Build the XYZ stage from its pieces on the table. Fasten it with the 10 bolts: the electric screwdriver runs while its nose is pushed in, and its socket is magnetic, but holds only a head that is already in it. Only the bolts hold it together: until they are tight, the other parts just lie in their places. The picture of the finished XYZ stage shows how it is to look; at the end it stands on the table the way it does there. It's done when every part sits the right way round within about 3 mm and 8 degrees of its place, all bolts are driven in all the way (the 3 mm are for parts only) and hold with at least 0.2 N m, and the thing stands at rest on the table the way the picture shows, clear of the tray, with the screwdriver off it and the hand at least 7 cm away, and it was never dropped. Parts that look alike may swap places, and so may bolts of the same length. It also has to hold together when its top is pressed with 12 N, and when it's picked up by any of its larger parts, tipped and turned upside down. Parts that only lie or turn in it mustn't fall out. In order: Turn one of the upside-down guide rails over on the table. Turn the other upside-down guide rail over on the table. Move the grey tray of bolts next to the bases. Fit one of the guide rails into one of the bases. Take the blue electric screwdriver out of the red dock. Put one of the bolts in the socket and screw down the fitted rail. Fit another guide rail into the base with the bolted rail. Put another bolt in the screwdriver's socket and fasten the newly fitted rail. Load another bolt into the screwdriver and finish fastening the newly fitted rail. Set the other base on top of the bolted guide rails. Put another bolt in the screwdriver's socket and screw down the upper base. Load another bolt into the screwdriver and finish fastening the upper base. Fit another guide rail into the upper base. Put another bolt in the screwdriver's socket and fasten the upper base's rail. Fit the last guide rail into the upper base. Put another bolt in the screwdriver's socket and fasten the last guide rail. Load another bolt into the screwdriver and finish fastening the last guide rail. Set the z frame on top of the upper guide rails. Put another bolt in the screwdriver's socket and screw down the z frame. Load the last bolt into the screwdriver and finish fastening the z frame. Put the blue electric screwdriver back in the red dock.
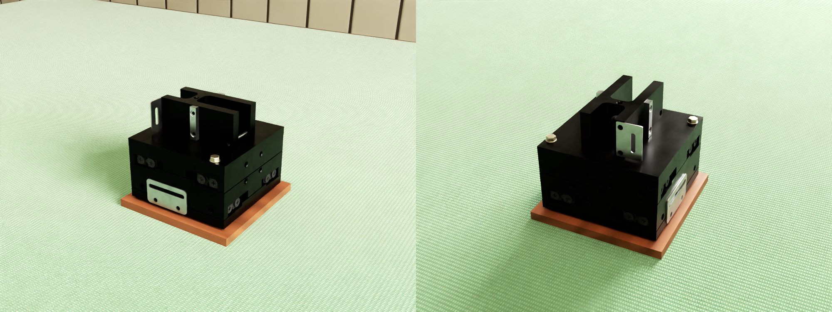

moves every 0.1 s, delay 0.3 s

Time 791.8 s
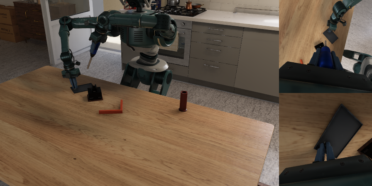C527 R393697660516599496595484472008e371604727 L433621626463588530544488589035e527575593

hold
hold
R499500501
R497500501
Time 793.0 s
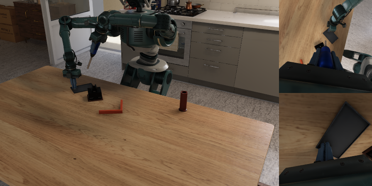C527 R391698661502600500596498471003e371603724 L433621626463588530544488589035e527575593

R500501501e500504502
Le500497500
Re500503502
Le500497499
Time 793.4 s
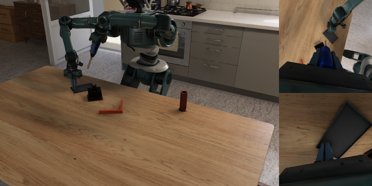C527 R391698661499600500596501471002e372603723 L433621626463588530544488589035e527575593

Re500503502
Le500496500
Re500503502
Le500495499
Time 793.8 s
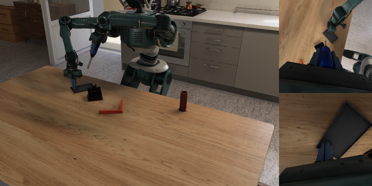C527 R391698660499600500596501471002e372603723 L433621626463588530544488589035e527575593

Re500503502
Le500496499
Re500504502
Le500496499
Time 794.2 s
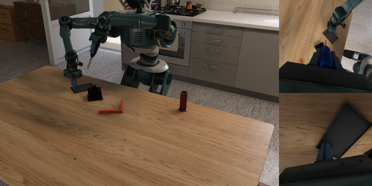C527 R391698661499600501596501471002e372603723 L433621626463588530544488589035e527575594

Re500504502
Le500496500
Re500504502
Le500496499
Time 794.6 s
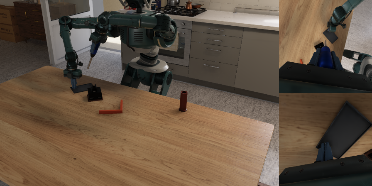C527 R391698661499600501596501471002e372603723 L433621626463588530544488589035e527576593

Re500502501
Le500496499
Re500503502
Le500497500
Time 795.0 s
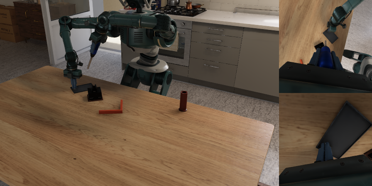C527 R391698661499600500596501471002e372603723 L433621626463588530544488589035e527575593

Re500503502
R500500500 L499499500
R500496501 L497507502
R501490500500501499500 L493512504
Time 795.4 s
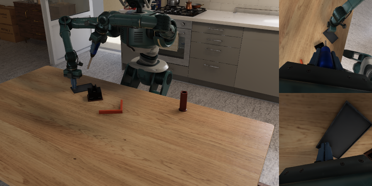C527 R391698661499600500596501471002e372603723 L433621626463588530544488589035e527575593

R504484497499507496500 L489525508
R506481494498514492500 L485532510
R510483491497523487500 L487529509
R513486488497531483500 L491520506
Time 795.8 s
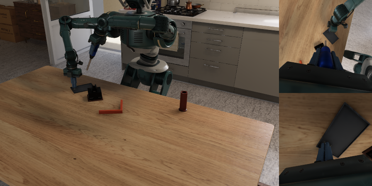C527 R392695661500600500595500470002e371603724 L431625627463588530544488589035e526577594

R515488486499534480500 L496509503
R515489485500535478500
R515489485502534477500e500504505
R514488486505533476500
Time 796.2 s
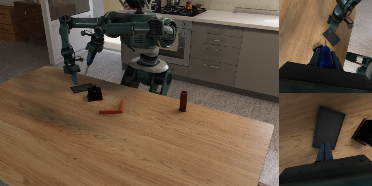C527 R396688656519598493576481437002e371603728 L426636631464588530544488589035e519581594

R514488486507532475500
R514489486509531474500 L500500500501499500500
R514487485512529473500 L500499500
R514487485513527473500
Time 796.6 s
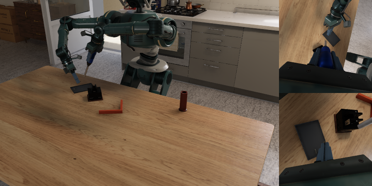C527 R402683649545587482527467409002e371605730 L426636631463588530544488589035e519581594

R513487487514525473500
R512487489514522474500e500506497
R509490492512516479500
R507493494508510486500
